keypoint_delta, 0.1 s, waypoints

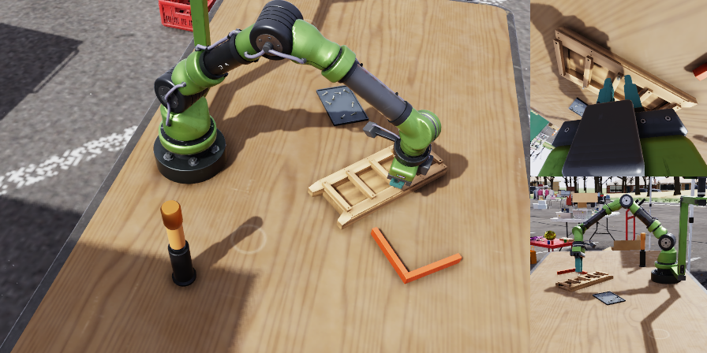R 302 823 746, 8 94 33, -40 33 -85, 22. Camera 888, 1 74 67, 100 -1 0

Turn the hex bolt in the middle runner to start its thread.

R504497510467510488521502480
